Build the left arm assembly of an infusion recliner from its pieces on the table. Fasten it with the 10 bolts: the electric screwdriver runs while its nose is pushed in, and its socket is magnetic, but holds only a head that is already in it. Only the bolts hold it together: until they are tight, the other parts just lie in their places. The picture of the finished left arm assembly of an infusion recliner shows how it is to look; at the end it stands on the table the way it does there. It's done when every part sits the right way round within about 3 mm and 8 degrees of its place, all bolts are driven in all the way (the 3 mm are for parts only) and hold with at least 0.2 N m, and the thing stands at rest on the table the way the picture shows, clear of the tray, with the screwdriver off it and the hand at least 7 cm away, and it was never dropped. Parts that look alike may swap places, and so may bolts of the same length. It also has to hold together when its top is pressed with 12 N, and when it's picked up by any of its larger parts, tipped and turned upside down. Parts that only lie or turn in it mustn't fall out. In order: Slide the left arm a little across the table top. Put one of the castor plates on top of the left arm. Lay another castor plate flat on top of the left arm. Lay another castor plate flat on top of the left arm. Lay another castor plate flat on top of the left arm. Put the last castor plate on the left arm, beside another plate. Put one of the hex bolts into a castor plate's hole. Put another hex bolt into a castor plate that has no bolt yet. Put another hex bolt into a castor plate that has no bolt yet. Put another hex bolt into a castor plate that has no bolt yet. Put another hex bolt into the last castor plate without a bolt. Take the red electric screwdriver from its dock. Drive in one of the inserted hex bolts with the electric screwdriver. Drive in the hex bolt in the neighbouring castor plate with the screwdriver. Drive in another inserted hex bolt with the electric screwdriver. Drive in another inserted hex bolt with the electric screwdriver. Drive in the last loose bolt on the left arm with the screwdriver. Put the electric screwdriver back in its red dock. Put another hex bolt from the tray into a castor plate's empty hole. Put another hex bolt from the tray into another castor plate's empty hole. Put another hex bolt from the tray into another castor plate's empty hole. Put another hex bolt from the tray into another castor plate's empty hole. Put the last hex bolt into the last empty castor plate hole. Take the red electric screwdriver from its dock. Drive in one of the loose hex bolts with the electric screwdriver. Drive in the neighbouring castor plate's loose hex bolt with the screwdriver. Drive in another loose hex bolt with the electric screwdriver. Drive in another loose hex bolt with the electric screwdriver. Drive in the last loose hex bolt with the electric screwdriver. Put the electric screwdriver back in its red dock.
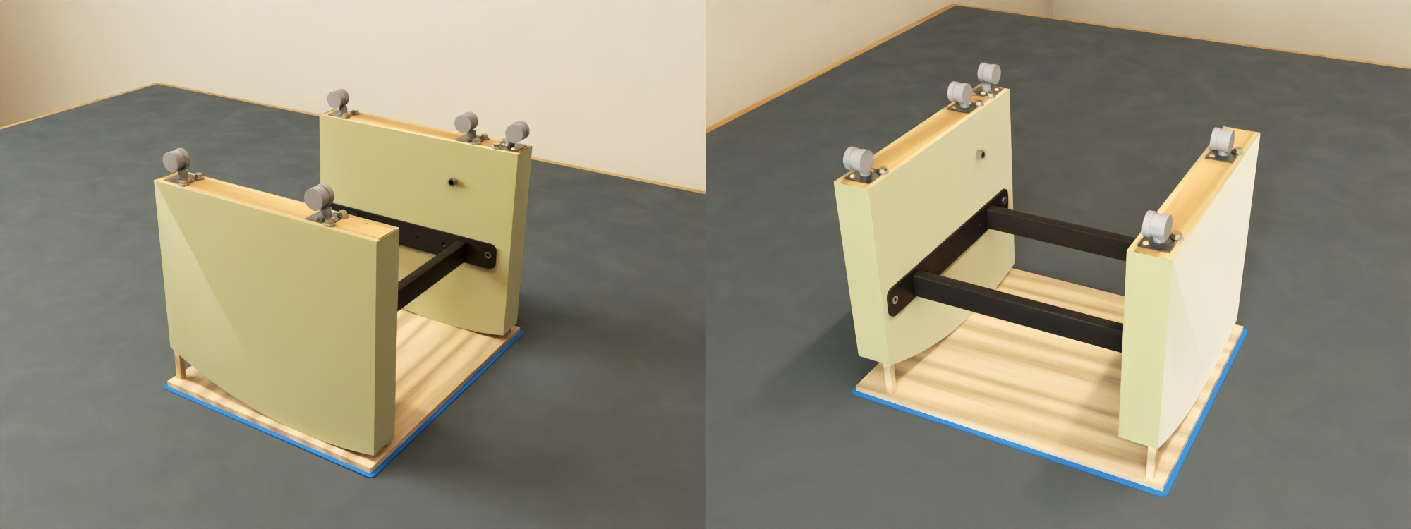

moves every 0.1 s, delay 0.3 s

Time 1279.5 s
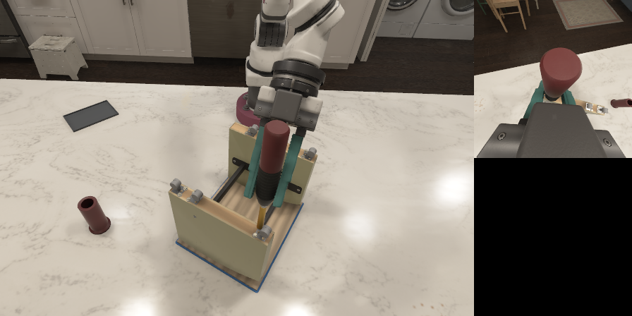C546 R508583307477574437406501535030

R500503500
hold
R500503500
R500504500
hold
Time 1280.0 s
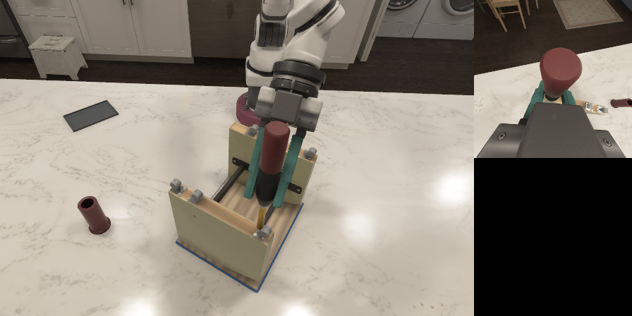C546 R508583307477574437406501535030

hold
hold
hold
R500504500
hold
